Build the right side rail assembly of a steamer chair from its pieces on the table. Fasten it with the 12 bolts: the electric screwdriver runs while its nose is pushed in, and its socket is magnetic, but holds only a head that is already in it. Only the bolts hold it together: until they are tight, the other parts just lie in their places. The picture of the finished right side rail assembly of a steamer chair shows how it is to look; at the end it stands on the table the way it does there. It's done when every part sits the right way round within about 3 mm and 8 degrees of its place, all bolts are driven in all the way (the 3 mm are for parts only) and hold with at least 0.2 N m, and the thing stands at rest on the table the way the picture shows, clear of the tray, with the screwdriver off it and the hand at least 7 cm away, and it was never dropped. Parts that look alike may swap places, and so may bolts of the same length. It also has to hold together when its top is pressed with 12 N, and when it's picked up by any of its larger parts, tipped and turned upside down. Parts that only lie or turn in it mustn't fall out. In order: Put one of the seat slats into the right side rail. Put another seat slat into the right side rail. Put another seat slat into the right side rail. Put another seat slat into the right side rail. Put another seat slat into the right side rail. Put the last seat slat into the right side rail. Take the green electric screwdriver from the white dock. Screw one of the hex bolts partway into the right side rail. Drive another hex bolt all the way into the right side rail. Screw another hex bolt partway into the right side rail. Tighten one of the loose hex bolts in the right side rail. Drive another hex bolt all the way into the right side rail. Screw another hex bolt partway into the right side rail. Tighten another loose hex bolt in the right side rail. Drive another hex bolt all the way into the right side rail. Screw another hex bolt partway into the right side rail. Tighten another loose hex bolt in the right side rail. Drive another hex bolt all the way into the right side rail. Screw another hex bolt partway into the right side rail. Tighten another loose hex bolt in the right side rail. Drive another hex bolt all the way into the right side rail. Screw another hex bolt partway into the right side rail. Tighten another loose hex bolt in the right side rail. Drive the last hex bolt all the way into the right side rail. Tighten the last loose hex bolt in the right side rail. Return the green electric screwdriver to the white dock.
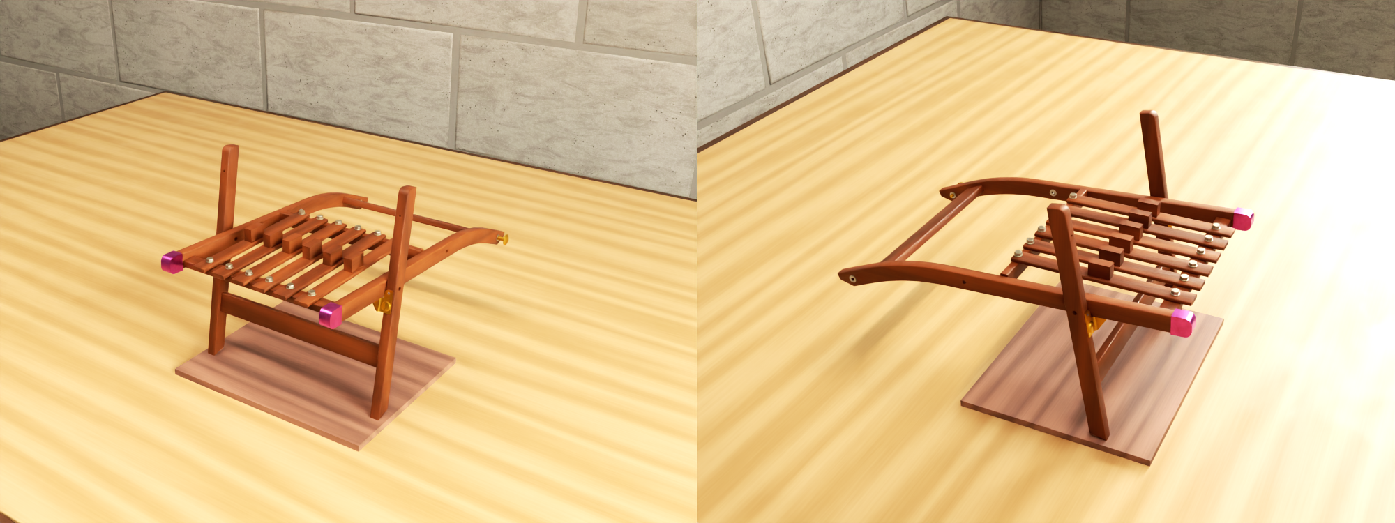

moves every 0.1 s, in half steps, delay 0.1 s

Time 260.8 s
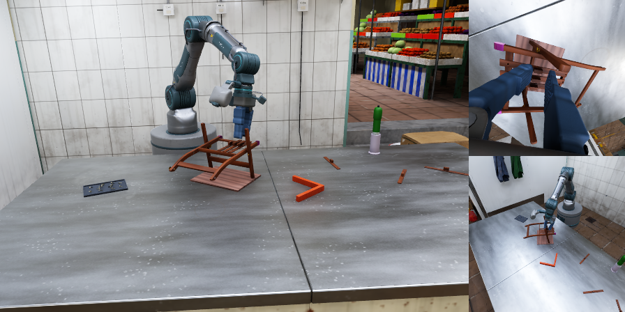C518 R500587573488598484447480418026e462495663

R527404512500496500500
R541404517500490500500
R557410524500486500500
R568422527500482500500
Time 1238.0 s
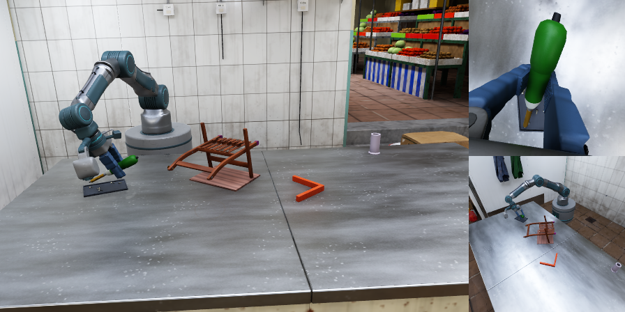C518 R396617560538589526504527404025e384527632

hold
R500488502
R501470504
R507444504
R518418508
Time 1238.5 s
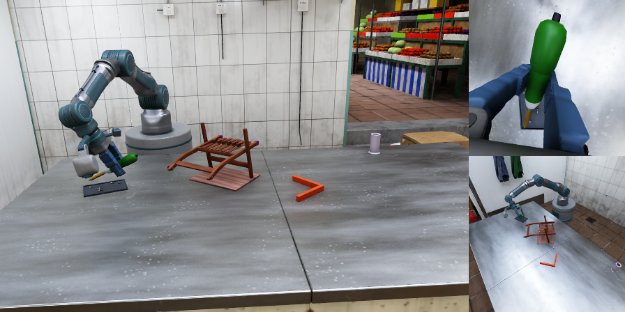C518 R397612560538589526504527404025e385524633

R534404513501498498500
R548398520502496491500
R560402527503492485500
R567406532503490479500
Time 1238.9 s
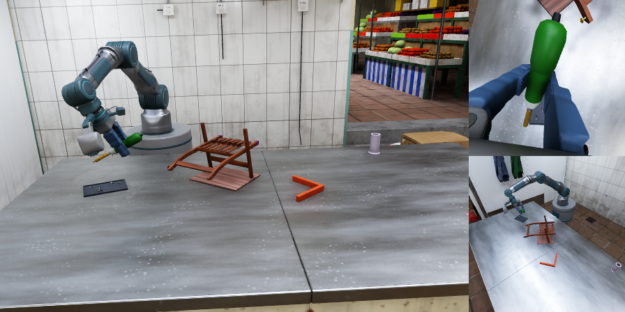C518 R406593563541587528508527404025e388516638

R574412534505490476500
R578418535504490474500
R585422538504490474500
R587426537504488472500
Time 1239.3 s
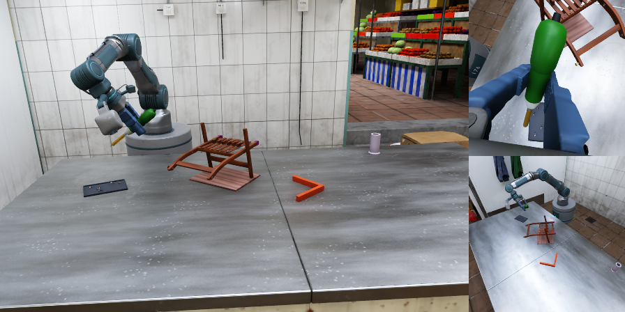C518 R421577570553578533519527406025e392510642

R589430539506488472500
R591436538506490472500
R594438540504490472500
R598440541504490472500
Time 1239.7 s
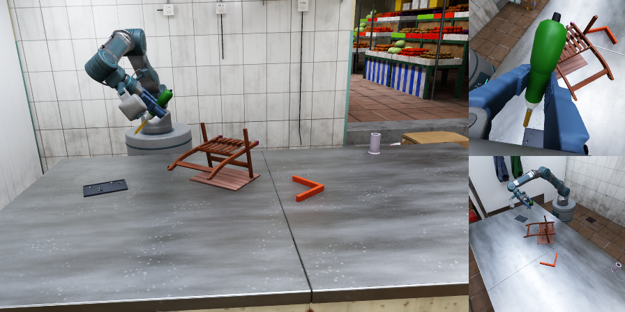C518 R439564577563567539531525408025e397506646

R600444540506490472500
R600450540505490470500
R600454540505490468500
R602454540505490468500
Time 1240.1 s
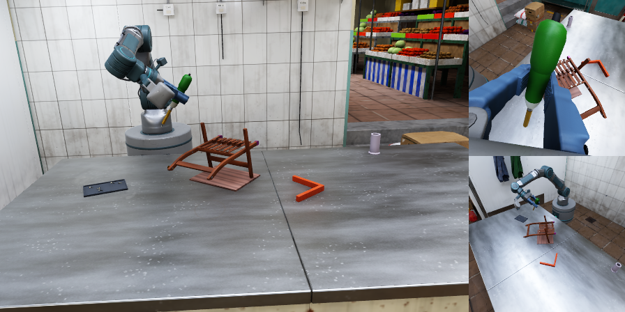C518 R460554585572552546542520411025e404503648

R602458540505490468500
R604464541504490466500
R604470541506490464500
R604476541508490463500
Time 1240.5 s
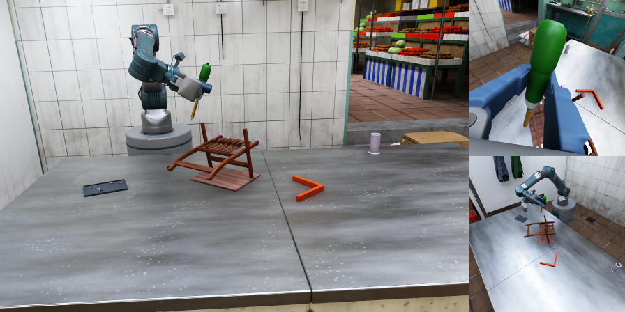C518 R481546593578533553552512416025e411504649

R597488539507490461500
R591504536507492461500
R577524529507494468500
R556548520
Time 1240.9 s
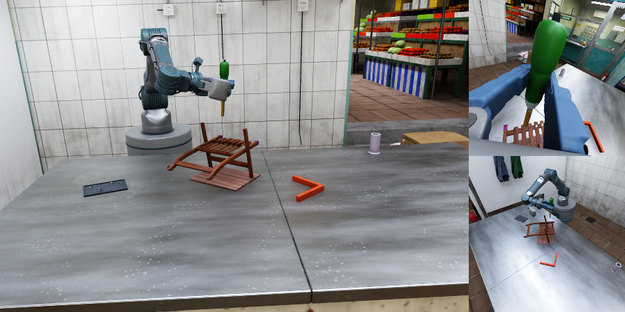C518 R498546599580513559559502419025e418507648

R533564511
R514564505
R503556503
R496540501
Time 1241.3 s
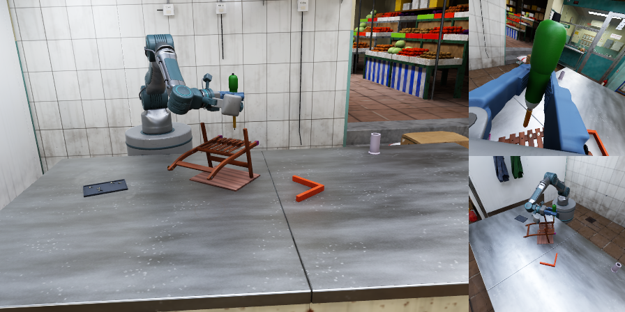C518 R505560601580508559559501420025e424514644

R497526503
hold
R499500502
hold
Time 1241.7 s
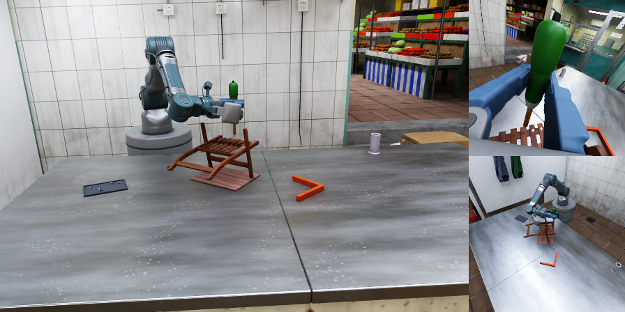C518 R504564601580509559559501420025e424515643

hold
hold
hold
hold
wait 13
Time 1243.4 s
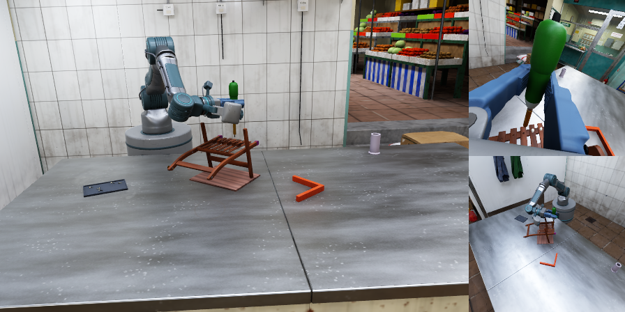C518 R504564601580509559559501420025e424515643

hold
hold
hold
hold
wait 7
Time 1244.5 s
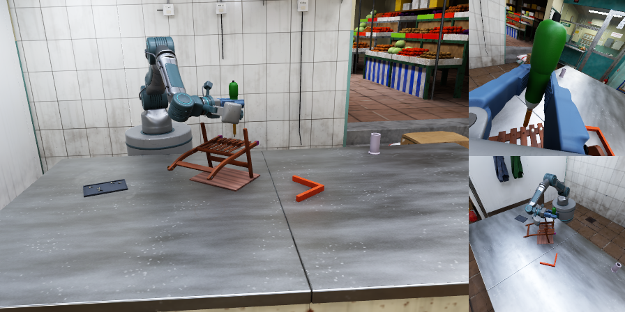C518 R504564601580509559559501420025e424515643

hold
hold
hold
hold
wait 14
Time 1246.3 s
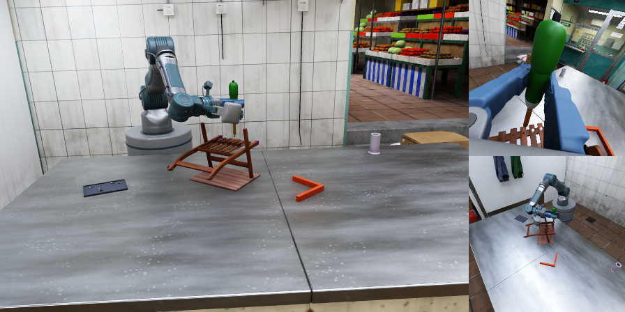C518 R504564601580509559559501420025e424515643

R496496501
R493500497
R488504494
R490506494
R493504496
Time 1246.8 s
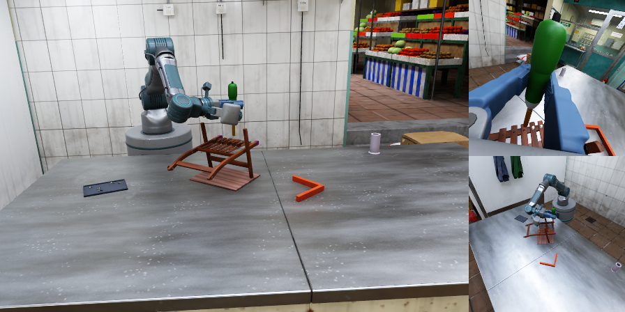C518 R503565599580509559559501419025e424516642

hold
hold
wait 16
R497496505
hold
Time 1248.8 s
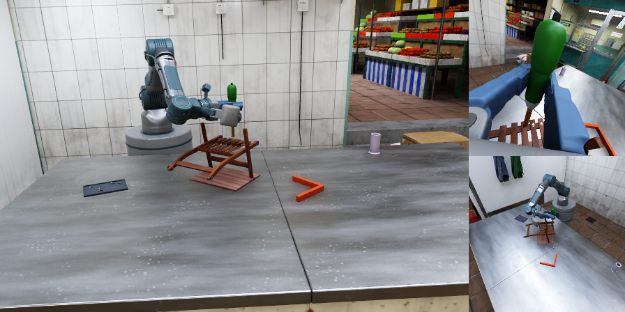C518 R503566599580509559559501420025e424517641

hold
hold
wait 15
R499498502
R499502502
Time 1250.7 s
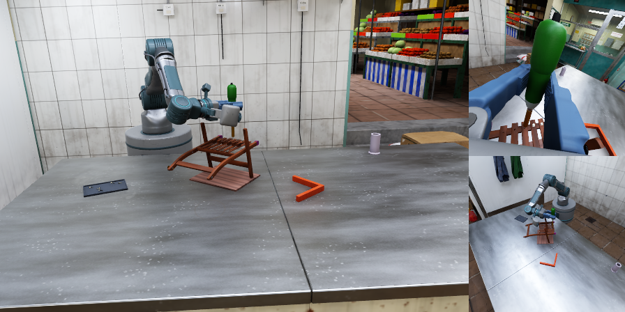C518 R503566599580509559559501420025e424517641

hold
R496500501
R497498503
hold
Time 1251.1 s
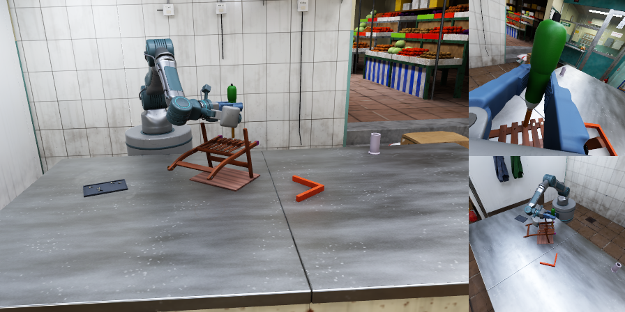C518 R503567599580509559559501420025e424517641

R499498504
hold
R499500502
R497500503
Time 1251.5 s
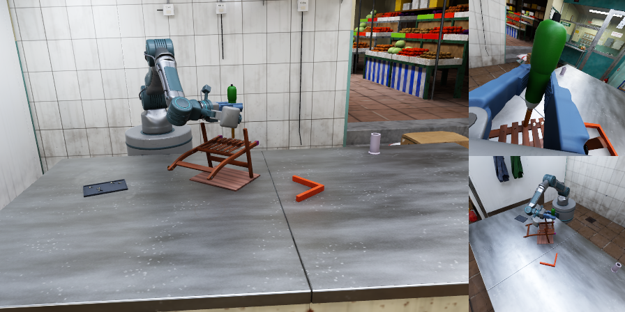C518 R503567599580509559559501420025e424517641

R497500503
R497498503
R499500502
R499502502
R499496502
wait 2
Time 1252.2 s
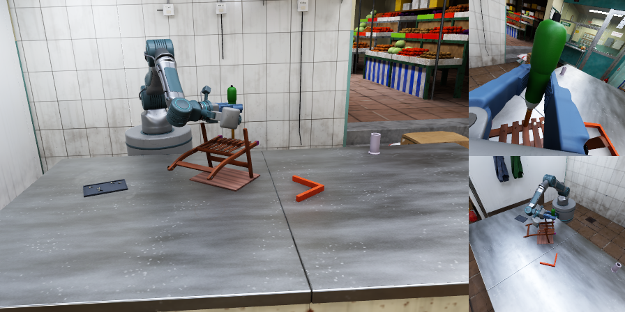C518 R503568600580509559559501420025e424517641

hold
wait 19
R498496500500500498500
R496498501
R497498503
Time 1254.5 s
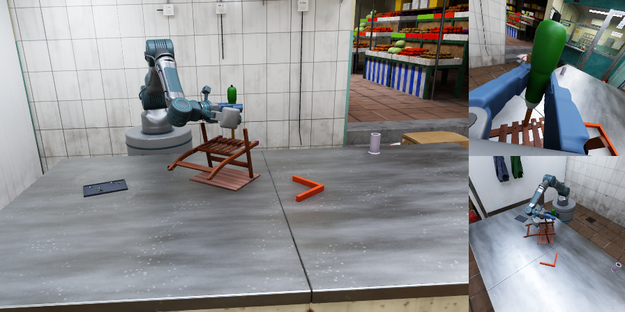C518 R503568599580508559559501420025e424518641

hold
R497498503
R497498503
hold
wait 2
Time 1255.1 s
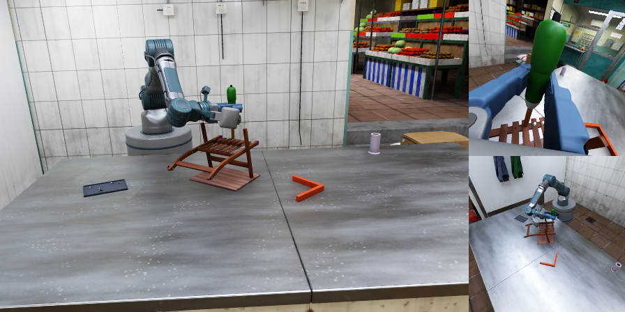C518 R503568600580508559559500420025e424517641

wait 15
R499500502
R499502502
R499506502
R498506500
R498506500
hold
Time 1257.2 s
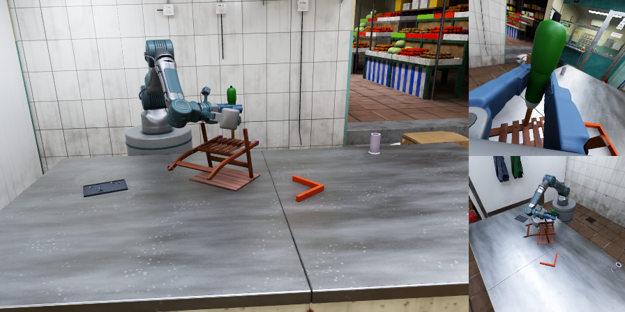C518 R503568600580508559559501420025e424518641

hold
hold
hold
hold
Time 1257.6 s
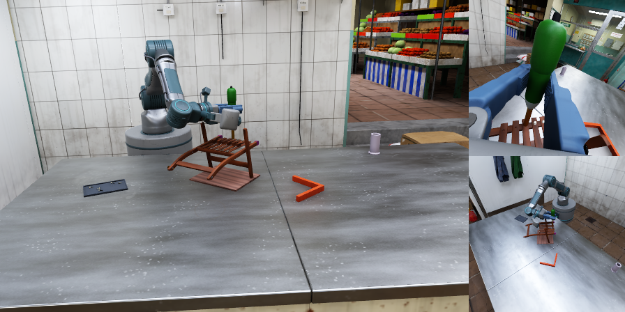C518 R503569599580508559559501420025e424518640

hold
hold
R497500503
hold
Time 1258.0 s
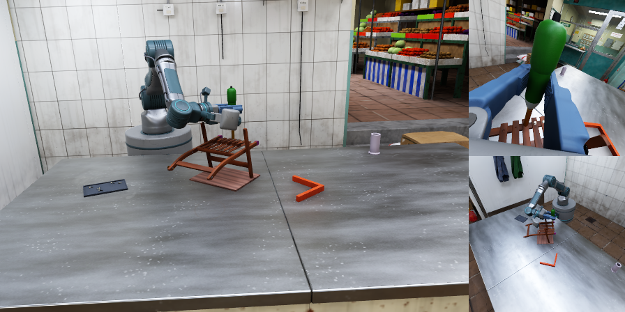C518 R503569599580508559559501420025e424518640

hold
hold
hold
hold
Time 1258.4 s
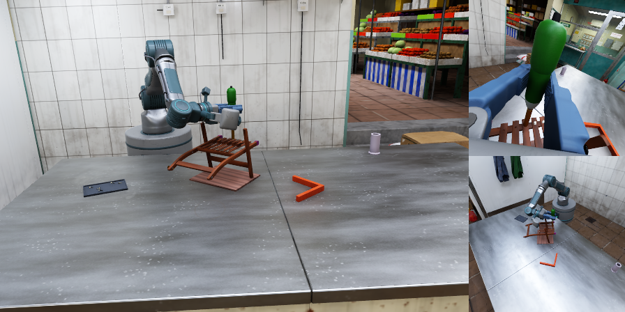C518 R503569600580508559559500420025e424518641

hold
hold
hold
hold
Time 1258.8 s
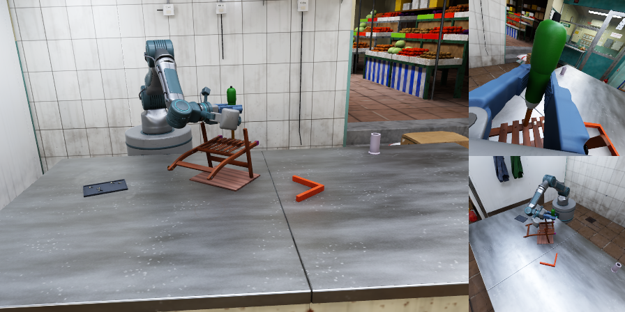C518 R503569600580508559559500420025e424518641

hold
hold
hold
hold
